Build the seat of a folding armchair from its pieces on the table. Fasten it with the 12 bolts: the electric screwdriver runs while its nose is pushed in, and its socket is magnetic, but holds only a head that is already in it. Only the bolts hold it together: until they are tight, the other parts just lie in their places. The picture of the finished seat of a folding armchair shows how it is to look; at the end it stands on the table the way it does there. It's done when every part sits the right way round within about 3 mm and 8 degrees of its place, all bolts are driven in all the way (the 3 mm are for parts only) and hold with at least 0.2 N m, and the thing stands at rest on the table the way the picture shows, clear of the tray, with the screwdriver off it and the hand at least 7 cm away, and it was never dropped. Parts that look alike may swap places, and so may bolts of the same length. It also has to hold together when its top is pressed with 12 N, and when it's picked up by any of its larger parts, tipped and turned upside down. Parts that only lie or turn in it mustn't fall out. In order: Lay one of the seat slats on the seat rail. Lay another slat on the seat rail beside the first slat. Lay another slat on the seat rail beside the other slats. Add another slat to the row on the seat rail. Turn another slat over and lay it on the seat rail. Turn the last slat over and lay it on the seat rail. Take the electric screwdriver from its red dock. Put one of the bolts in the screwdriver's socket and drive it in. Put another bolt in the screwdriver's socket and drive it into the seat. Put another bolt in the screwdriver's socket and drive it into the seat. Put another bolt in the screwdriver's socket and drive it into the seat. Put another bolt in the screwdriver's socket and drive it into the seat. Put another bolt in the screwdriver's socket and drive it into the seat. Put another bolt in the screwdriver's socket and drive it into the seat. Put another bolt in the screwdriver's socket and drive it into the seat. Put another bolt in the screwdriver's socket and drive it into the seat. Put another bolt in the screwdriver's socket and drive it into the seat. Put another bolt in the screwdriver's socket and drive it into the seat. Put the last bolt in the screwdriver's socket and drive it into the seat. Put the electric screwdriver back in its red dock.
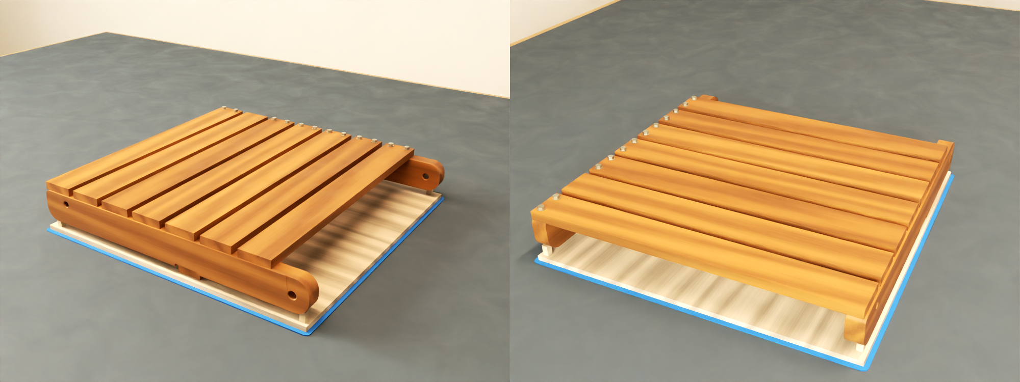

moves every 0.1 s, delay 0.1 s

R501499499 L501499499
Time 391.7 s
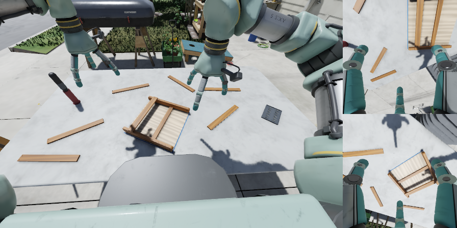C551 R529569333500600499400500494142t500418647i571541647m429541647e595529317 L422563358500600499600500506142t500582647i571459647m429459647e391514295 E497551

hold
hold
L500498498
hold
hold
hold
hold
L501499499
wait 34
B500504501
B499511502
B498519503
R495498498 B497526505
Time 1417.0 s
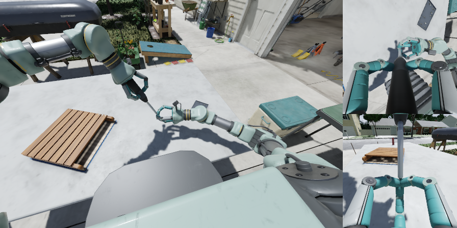C551 R480621348401514509514550586000t500492633i506504633m494503632e596609302 L465583348541591497582464545028t500522633i516488633m479489632e397531295 E485550

L517493496502500513500
L518494496502500513500
L517495497501500512500
Ri495496496 L514495498501500511500
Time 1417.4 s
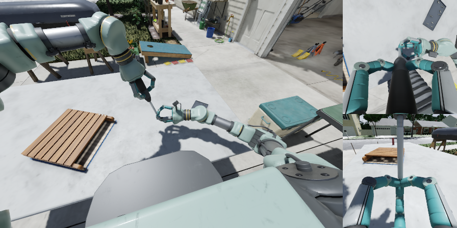C551 R480621348401513509514550586000t500492633i506504633m494503632e596609302 L471581347525597499587478545028t500522633i516488633m479489632e407523298 E485550

Rt500504497i494496495m505497497 L510497498501500508500
Rt500505497i493495495 L506497498501500506500
Rt500506496i493495494m506497495
Rm507497495
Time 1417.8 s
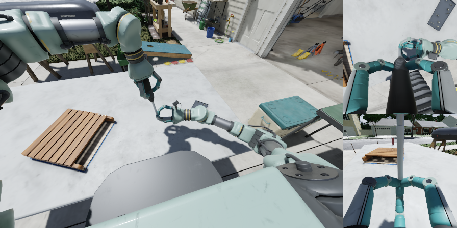C551 R480621348401513509514550585000t500492633i506504633m494503632e596609302 L475581347514599500589488545028t500522633i516488633m479489632e415519300 E485550

Ri492495494
hold
hold
hold
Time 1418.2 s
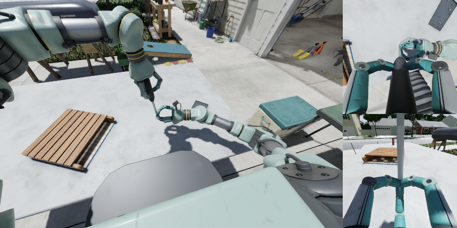C551 R480621348401514509514550586000t500493633i506504633m494503632e596609302 L476581347513599500589489545028t500522633i516488633m479489632e416518300 E485550

Lm517512489
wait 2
L500498501498499501500
L502498507494496503500
L506498510492493506500
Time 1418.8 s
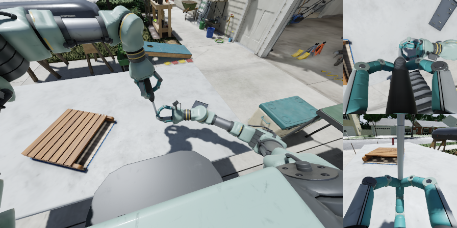C551 R480621348401514509514550586000t500493633i506504633m494503632e596609303 L476581347513599499589489545028t500522633i516488633m479489632e417518301 E485550

Rt500504497i495496495m505498497 L512498508493491509500i483513487
Ri495496496m504498498 L516498503497490512500
L518498495502489514500
Rt500504498 L515498488508488513500
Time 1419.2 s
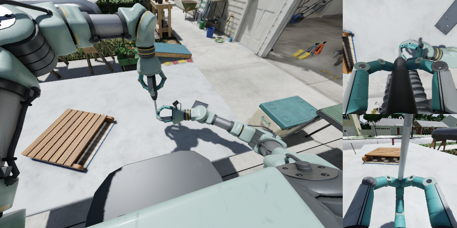C551 R480621348401513509514550585000t500493633i506504633m494504632e596608302 L480581351501600491582505556028t500522633i516488633m479489633e430517304 E485550

L509498481513488508500i484512487
R498498498 L501498479515488501500
L491498481514488493500
L484498487509487488500
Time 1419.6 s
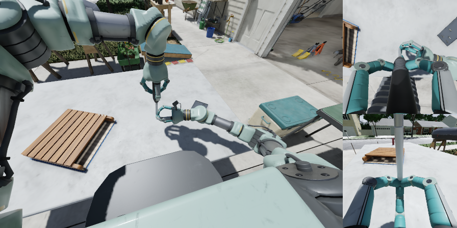C551 R480621347401513509514550586000t500493633i506505633m494504632e595609303 L483581346491600503573504568028t500522633i516488633m479489633e432512302 E485550

L480498496502487484500
Rt500504497m505497497 L482498506495487485500
Ri494495495 L488498514489487490500
R500499499m506497496 L496498518486488497500
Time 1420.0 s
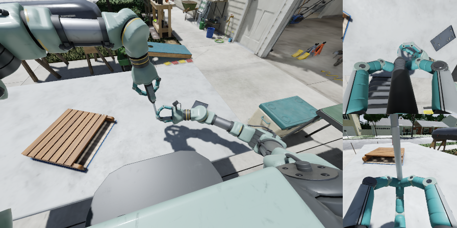C551 R480621348401514509514550586000t500493633i506505633m494504632e596609303 L477581345509599507558489581028t500522633i516488633m479489633e416516299 E485550

Rm504497497 L506498516486488504500m516511489
L514498510490488510500
L519498502497487514500
Rm505497497 L518497493504487515500
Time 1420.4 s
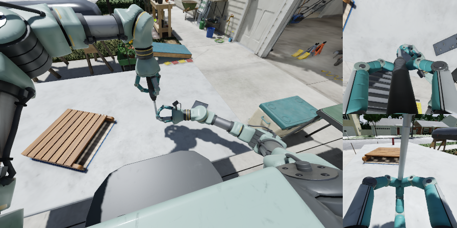C551 R480621347401514509514550585000t500493633i506504633m494504632e596609302 L479581350505600492546505589028t500522633i516488633m479490633e427518303 E485550

L513497484511487511500
Rt500505496i493495494m506497496 L503497479515488505500
Rt500505497i494496495m505497497 L493498479516488497500m517511489
Rt500504497 L485498484512488490500i484513487
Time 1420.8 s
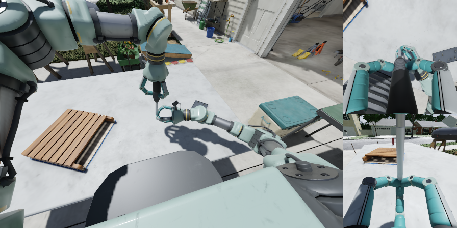C551 R479621347401513509514550586000t500493633i506504633m494504632e595609302 L483581345490599504528498596028t500522633i516488633m479490633e433513303 E485550

Rm504498497 L480498492505487485500
L482498501498487486500
L490498510492487492500
L501498511490488500500
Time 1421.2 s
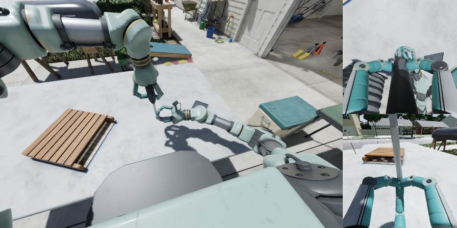C551 R480621348401514509514550586000t500493633i506504633m494504632e596609303 L478581344506599509510490599028t500522633i516488633m479489633e417515299 E485550

Ri494496496 L508498506493489505500
L509497500498491506500
L505495498
L500494498
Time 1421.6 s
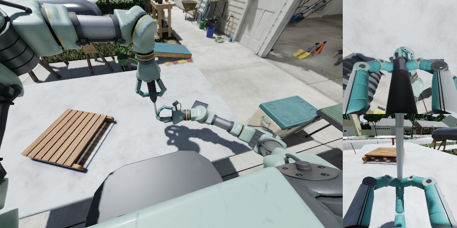C551 R480621347401513509514550585000t500493633i506504633m493504632e595609302 L480581346500600501497499600028t500522633i516488633m479489633e423516301 E485550

L498493499500499500500
hold
L500495499m516511489
hold
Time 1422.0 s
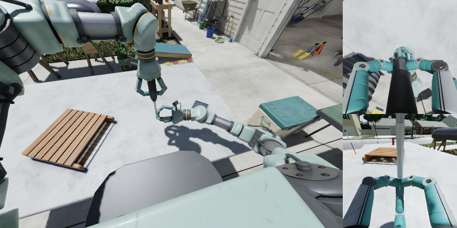C551 R480621348401514509514550586000t500493633i506504633m493504632e596609303 L480580347500600501495499600028t500522633i516488633m479489633e425515302 E485550

R500498498
hold
hold
hold
hold
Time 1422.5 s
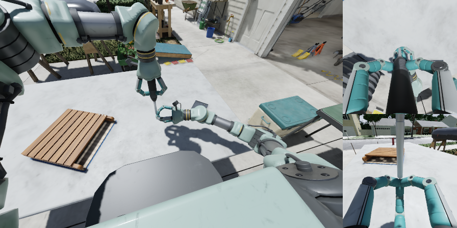C551 R480620347401514509514550586000t500493633i506504633m493504632e596608303 L480579347500600501495499600028t500522633i516488633m479489633e425514302 E485550

hold
hold
hold
hold
hold
Ri495496496
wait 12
R499499499i495497496
Rt500502499i498498498m502499499
Rt500499500i501500500m499500500
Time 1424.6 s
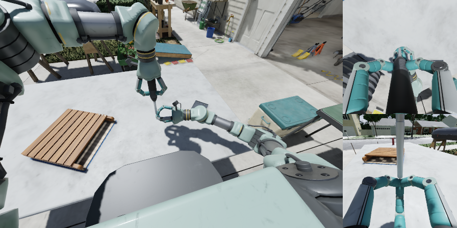C551 R480621348401513509514550586000t500493633i506504633m493504632e596608303 L480579347500600501495499600028t500522633i516488633m479489633e425514302 E485550

Rt500498500i502501500m498501500
Rt500496500i504502500m497502500 Li484513487
Rt500495499i504503499m497502500
Ri503502499
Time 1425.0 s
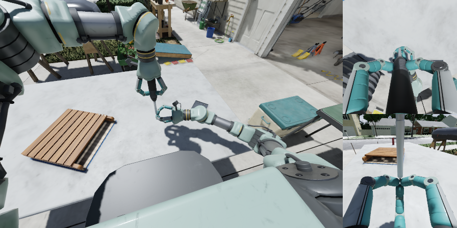C551 R480621348401514509514550586005t500489633i509505633m491505632e596609302 L480579347500600501495499600028t500522633i516488633m479489633e425514301 E485550

hold
Ri501500500
hold
Rt500501500
L499497499
L499495499
L499492499
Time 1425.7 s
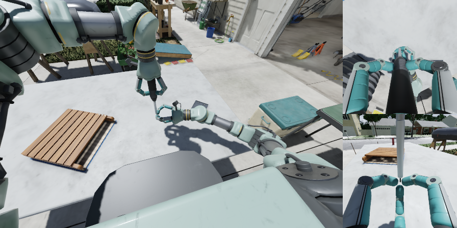C551 R480621348401513509514550586009t500487632i511507632m489506632e596609302 L480579347500600501495499600028t500522633i516488633m479489633e425514301 E485550

L500490498
R504498498 L499487498
R510498498 L498484498
R520499501498500494500 L485488498502505500500
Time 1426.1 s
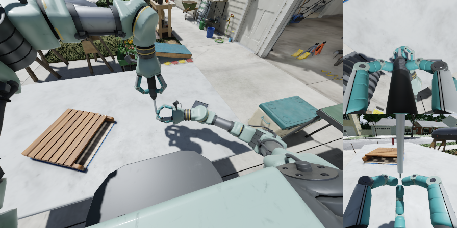C551 R481621348401514509514550586009t500487632i511507632m489506632e596609302 L480576347500600501495499600028t500522633i516488633m479489633e425513301 E485550

R527500506496500486500 L468497496505511500500
R534501511494501480500 L450505494508517500500
R537504513493502477500 L442509492509519500500
R539504514493502475500 L439508491509520501500
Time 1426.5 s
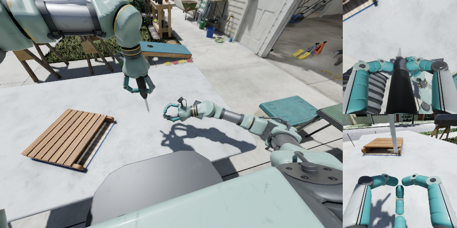C551 R492622351405532508524551582009t500487632i511507632m489506632e604598306 L467576346500600509511491599028t500522633i516488633m479489633e415511297 E485550

R539502514493502474500 L442507490508520501500
R538501514493503475500 L444505491509520502500
R537502514493504475500e502464515 L446506493509520503500
R536504514494504475500 L445506493509520504500
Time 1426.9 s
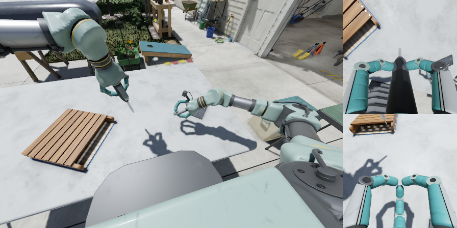C551 R507624356421561507543547577009t500487632i511507633m489506632e610581311 L445580343502598520537481591028t500522632i516488633m479489633e394514286 E485550

R536504515494504474500 L444505491509520504500
R536504514494504474500 L442505491509519505500
R536504515495504474500 L442505493510519505500e465513460
R537505515495505474500 L441507495510519506500i485513487
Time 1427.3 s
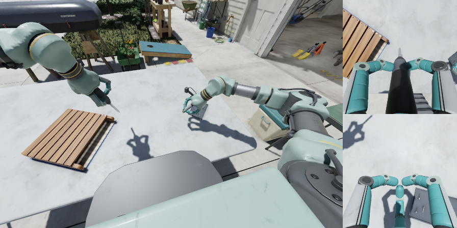C551 R522627362446584505562536570009t500487632i511507632m489506632e610570316 L423583341503595531560473575028t500522632i516488633m479489633e378519271 E485550

R537505516495505474500 L441508494510519506500
R537505515496505475500 L442509492510518507500
R537505513497505475500 L444508491510518508500
R533507511498505477500 L448508492509517508500
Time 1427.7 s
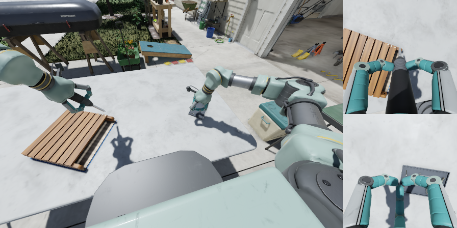C551 R536630368473596502574519565009t500487632i511507633m489506632e605562321 L404586339505591541577470557028t500522632i516488633m479489633e366526255 E485550

R527510509498504480500 L454509494509516508500
R518515506499503486500 L467512495506511506500
R510518503499501493500 L482515496
R504517500 L494512498
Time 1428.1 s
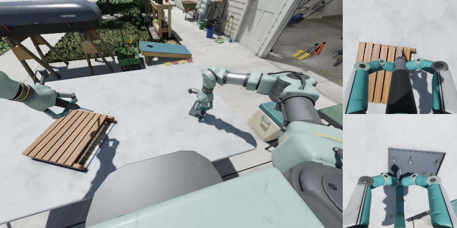C550 R548635372500600501580500560009t500487632i511507632m489506632e600559326 L385591337506586550589473536028t500522632i516488633m479489633e360533242 E485550

R502512498 L499509498
R500507498 L501503499e501499503
L501500498500500500500
hold
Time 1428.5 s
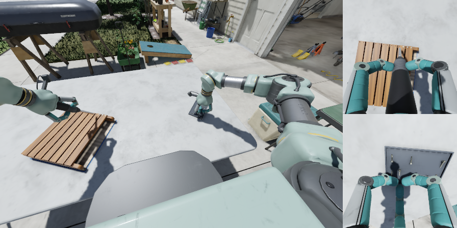C551 R548639372500600500580500560009t500487632i511507632m489506632e599561326 L384595337505586550590474536028t500522632i516488633m479490633e359535241 E485550

hold
hold
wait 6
Lm517510489
hold
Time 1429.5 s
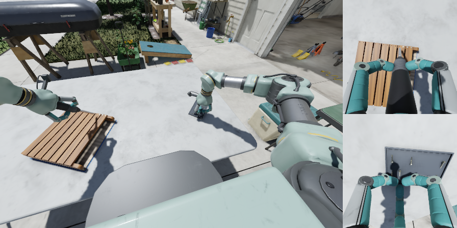C551 R548639372500600500580500560009t500487632i511507632m489506632e599562326 L384595337505586550590474536028t500522632i516488633m479489633e359535241 E485550

hold
Lt500485488
hold
hold
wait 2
